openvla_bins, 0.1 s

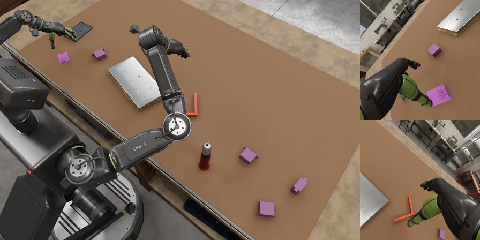R -37 -231 1111, 0 55 84, 64 -65 42, 96, tips 15 -12 123, 21 106 124, 4 106 125, -13 107 122, -28 104 102. L -607 -403 1470, 6 52 85, -89 42 -19, 96, tips 15 12 123, 23 -106 124, 6 -106 125, -10 -40 66, -21 -39 60. Base. Camera 1863, 0 -54 -84

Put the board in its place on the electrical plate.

128 128 128 128 128 128 255 128 128 128 128 128 128 128 128 128 128 128 128 128 128 128 128 128 128 128 127 126 255 128 128 128 128 128 128 128 128 128 128 128 128 128 128 128 128 128 128
